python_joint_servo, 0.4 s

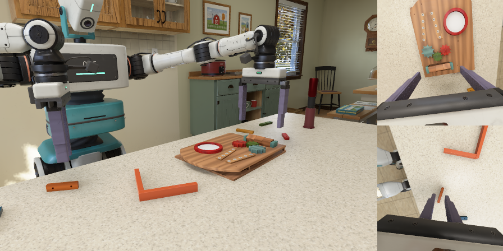R joints 102 43 -93 105 -80 93 -6, 445 -181 88, 0 1 -100, 93 -37 0, 30. L joints 103 36 -100 47 -81 96 -77, 599 375 104, -1 0 -100, -100 -4 1, 128. Torso joints 212. Base. Camera 1036 -296 283, -74 62 -25, 64 76 -2
right.servo_j([1.786, 0.748, -1.622, 1.828, -1.393, 1.618, -0.111])
right.gripper.move(0.030)
left.servo_j([1.796, 0.636, -1.745, 0.825, -1.406, 1.677, -1.350])
left.gripper.move(0.128)
torso.move(0.212)
base.move(0.000, 0.000, 0.000)

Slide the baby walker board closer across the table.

right.servo_j([1.755, 0.787, -1.683, 1.854, -1.443, 1.551, 0.009])
left.servo_j([1.773, 0.648, -1.745, 0.846, -1.413, 1.637, -1.329])
